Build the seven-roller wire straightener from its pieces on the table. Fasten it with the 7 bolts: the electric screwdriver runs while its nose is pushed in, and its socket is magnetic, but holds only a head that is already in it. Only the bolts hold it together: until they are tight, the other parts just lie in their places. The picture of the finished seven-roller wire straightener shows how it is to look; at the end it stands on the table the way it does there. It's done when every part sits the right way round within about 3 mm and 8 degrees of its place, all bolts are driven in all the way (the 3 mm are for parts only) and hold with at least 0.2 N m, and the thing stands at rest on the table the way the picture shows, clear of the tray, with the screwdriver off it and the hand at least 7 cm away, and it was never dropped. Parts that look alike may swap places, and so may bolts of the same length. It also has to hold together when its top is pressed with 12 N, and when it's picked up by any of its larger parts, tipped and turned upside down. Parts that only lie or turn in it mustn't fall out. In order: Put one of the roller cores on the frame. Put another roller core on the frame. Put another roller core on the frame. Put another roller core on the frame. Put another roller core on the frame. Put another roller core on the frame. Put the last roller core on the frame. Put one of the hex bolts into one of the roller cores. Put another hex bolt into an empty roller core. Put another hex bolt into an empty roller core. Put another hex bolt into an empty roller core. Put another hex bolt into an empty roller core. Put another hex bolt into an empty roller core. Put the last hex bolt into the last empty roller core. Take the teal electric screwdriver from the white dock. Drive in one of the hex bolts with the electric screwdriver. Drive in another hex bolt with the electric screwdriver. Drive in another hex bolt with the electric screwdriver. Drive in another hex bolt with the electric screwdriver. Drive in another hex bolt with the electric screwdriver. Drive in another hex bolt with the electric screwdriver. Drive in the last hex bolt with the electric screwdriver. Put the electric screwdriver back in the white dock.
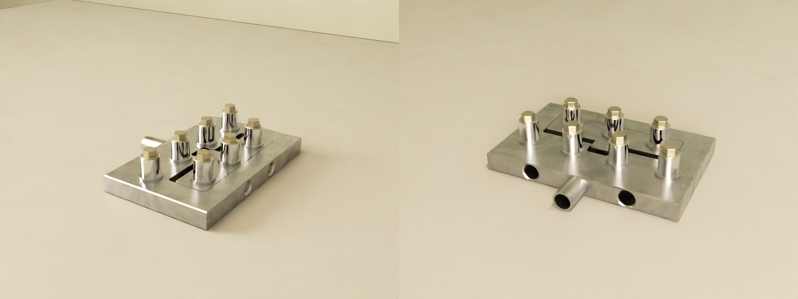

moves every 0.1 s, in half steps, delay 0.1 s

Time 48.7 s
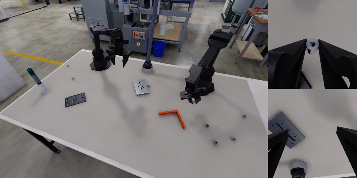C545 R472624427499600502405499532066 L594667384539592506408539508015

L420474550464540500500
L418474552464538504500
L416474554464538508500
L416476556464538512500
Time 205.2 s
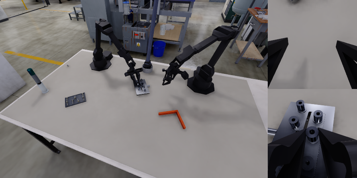C545 R501676437533562429410498456015 L551661426472595511531498595066

R502494490
hold
hold
R500488492498502498500
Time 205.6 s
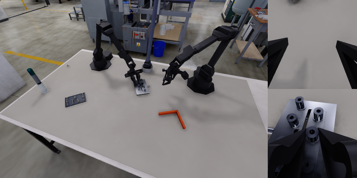C545 R502678437533562429410498456015 L551661426472595511531498595066

hold
hold
R502488492
hold
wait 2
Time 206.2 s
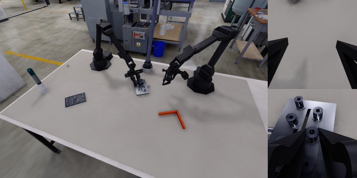C545 R501678437533562429410498456015 L551661426472595511531498595066

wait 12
R506490488
R510492486
R510494484
R510490484
R502492488
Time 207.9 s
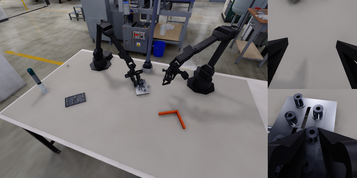C545 R502679437533563429410497456015 L551661426472595511531498595066

R496496490
R494496492
R492496494498500498515
R494494494498500500511
